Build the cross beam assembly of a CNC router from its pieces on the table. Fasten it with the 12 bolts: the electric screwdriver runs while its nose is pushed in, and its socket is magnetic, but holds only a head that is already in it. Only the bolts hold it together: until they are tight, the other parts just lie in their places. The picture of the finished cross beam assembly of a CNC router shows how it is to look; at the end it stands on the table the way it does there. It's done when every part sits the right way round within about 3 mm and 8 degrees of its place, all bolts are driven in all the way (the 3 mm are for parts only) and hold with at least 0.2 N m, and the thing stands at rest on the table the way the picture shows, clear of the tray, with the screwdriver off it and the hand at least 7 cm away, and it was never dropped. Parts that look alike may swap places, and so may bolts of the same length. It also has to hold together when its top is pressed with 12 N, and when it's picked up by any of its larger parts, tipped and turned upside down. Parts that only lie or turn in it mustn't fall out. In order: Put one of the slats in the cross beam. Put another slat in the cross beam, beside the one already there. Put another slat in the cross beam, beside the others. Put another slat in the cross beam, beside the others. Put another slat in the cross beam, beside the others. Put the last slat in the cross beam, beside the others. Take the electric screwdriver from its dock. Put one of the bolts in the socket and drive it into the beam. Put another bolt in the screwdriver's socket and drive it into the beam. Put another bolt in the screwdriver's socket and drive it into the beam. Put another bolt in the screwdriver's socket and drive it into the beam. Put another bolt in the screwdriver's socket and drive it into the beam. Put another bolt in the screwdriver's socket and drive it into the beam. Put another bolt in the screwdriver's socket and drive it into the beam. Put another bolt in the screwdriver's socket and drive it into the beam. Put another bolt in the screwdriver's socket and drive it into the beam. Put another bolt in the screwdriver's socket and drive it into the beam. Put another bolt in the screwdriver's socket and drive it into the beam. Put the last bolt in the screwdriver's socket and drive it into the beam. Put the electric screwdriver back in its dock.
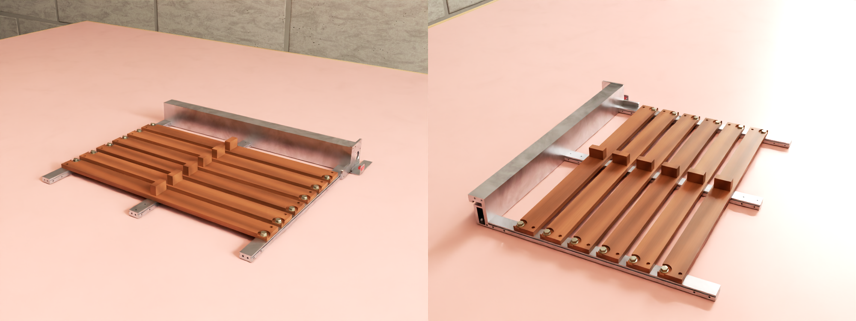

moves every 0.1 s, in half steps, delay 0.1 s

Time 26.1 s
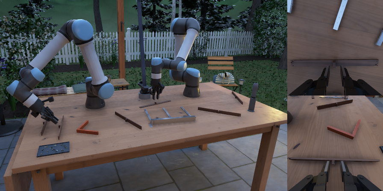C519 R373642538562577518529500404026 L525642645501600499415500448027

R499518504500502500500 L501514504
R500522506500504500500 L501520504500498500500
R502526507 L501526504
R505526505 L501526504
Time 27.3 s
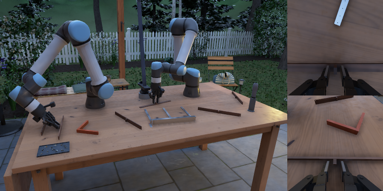C519 R373650539562577517527500404026 L525650646501600500415501447027

hold
hold
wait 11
L498500499
L498494499
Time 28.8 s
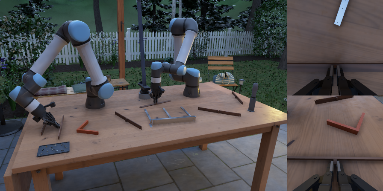C519 R373651539562576517527500404006 L525650646501600500415501447007

L498488499
L501476498
L501466496500504500500
L503462490500512500500
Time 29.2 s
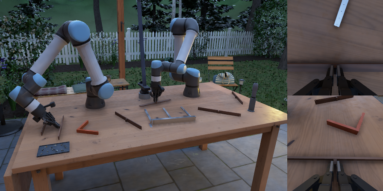C519 R373651539562576517527500404006 L525646646501600499415500448007

L505464483501524498500
L508472471501540498500
L512480460500556500500
L516488451502570501500
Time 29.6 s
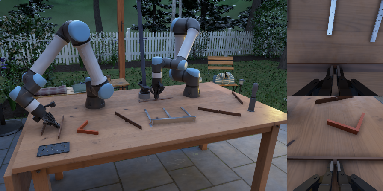C519 R373651539562576517527500404006 L526639641501600499405501469007

L518494445500578500500
L519498441498582499500
L518498443498582499500
L518498443499584498500
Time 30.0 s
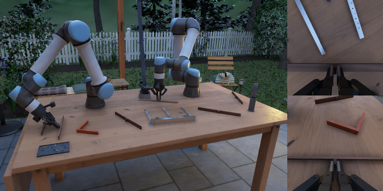C519 R373651539562577517527500404006 L530638629500600500404500527007

L520498443499584498500
L521498442500584500500
L518498443500584500500
L518498443500584500500
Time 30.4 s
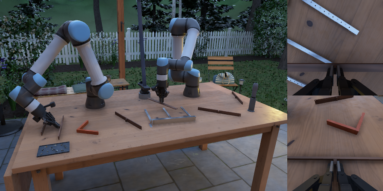C519 R373651539562577517527500404006 L535638616501600501439500579007

L519498441498582499500
L519498441498582499500
L521498442500584500500
L521496442500584500500
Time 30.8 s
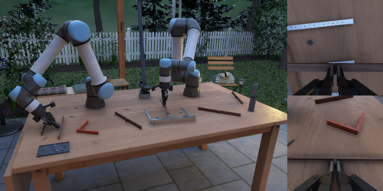C519 R373651539562577517527500404006 L539637604501600500497500600007

L519496441500584500500
L519496441498582499500
L521498442498584501500
L520500443499582502500
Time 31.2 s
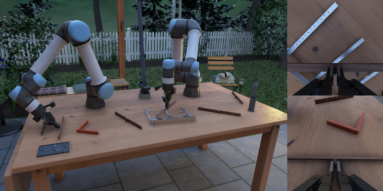C519 R373651539562577517527500404006 L543636591501600500556499583007

L517500447500580500500
L516504451498574499500
L514510458498562499500
L510520472500544500500
